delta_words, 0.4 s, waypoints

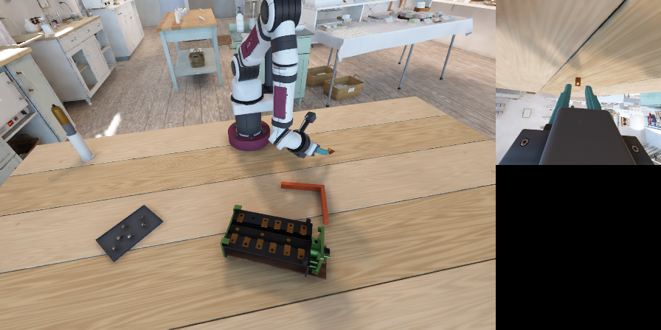R 232 493 623, 65 59 48, -60 0 80, 27. Camera 539, -3 66 75, 100 4 0

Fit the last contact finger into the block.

R right 34 down 30 away 26 cw 1
